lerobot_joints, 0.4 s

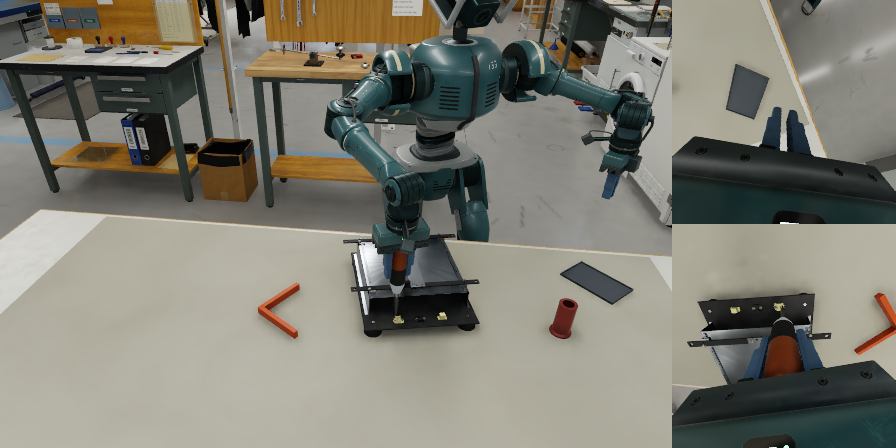R joints 90 41 -101 54 -83 85 13, 578 -371 172, -6 0 -100, 0 -100 0, 34. L joints 63 52 -57 106 77 -105 78, 449 260 207, 0 0 -100, -50 87 0, 10. Torso joints 409. Base. Camera 1366 -694 822, -82 19 -53, 24 97 -2
{"right_j1.pos": 90.1, "right_j2.pos": 41.0, "right_j3.pos": -100.5, "right_j4.pos": 54.2, "right_j5.pos": -82.8, "right_j6.pos": 85.1, "right_j7.pos": 12.5, "right_grip.pos": 31, "left_j1.pos": 63.5, "left_j2.pos": 51.8, "left_j3.pos": -57.3, "left_j4.pos": 105.6, "left_j5.pos": 77.3, "left_j6.pos": -104.8, "left_j7.pos": 77.6, "left_grip.pos": 9, "t1.pos": 409.2, "forward.pos": 0.0, "left.pos": 0.0, "turn_left.pos": 0.0}

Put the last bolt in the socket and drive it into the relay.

{"right_j1.pos": 89.3, "right_j2.pos": 40.5, "right_j3.pos": -100.5, "right_j4.pos": 53.5, "right_j5.pos": -82.9, "right_j6.pos": 84.2, "right_j7.pos": 12.3, "right_grip.pos": 0, "left_j1.pos": 63.5, "left_j2.pos": 51.8, "left_j3.pos": -57.2, "left_j4.pos": 105.7, "left_j5.pos": 77.3, "left_j6.pos": -104.7, "left_j7.pos": 77.6, "left_grip.pos": 9, "t1.pos": 409.3, "forward.pos": 0.0, "left.pos": -0.2, "turn_left.pos": 0.0}
